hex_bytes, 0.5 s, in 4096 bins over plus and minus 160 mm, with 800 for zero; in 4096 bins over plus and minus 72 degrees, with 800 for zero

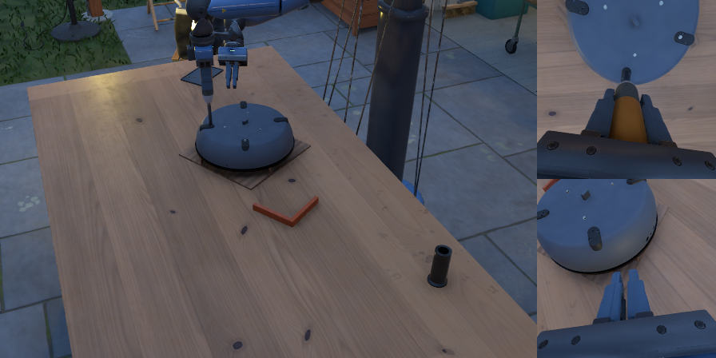R -131 973 1874, -5 66 -75, -100 0 6, 10. L -186 846 1640, 2 100 -1, 12 -1 -99, 34. Base. Camera 1855, -1 59 81, 100 1 0

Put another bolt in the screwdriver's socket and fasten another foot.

800800800800800800E53800800800800800800C3D800800800
